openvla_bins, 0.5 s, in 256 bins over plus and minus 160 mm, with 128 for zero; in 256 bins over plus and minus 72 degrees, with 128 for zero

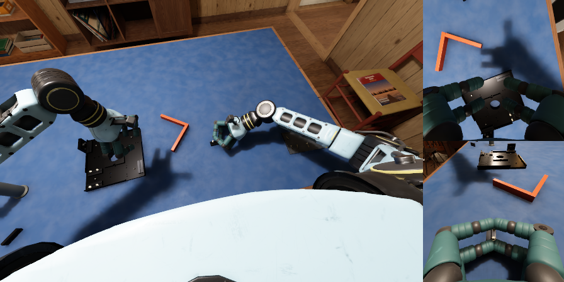R 10 -4 643, -82 43 38, -26 -87 43, 0, tips 19 -5 109, 19 6 109, -19 4 108, -19 -5 108. L -244 6 501, 20 45 87, -11 89 -44, 26, tips 19 21 109, 19 -21 109, -19 -21 109, -19 21 109. Base. Camera 1362, 0 -44 -90

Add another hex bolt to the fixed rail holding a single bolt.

126 128 129 128 127 128 0 128 125 131 128 132 132 128 132 132 128 124 131 128 128 128 128 128 128 59 128 128 128 128 128 128 128 128 128 128 128 128 128 128 128
